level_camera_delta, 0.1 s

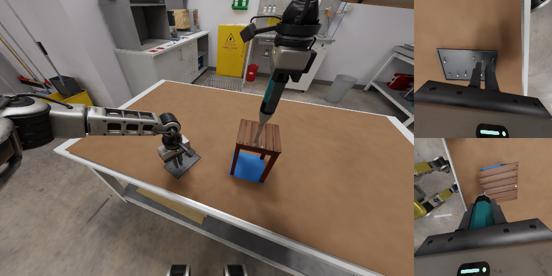R 156 174 305, -1 100 0, 27 0 96, 34. L -121 482 342, 0 100 0, -77 0 -64, 10. Base. Head 0 44. Camera 530, 0 70 72, 100 0 0

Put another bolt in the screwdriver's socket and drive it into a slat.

R500503500500500500467 L500500500500500500501 B500500500
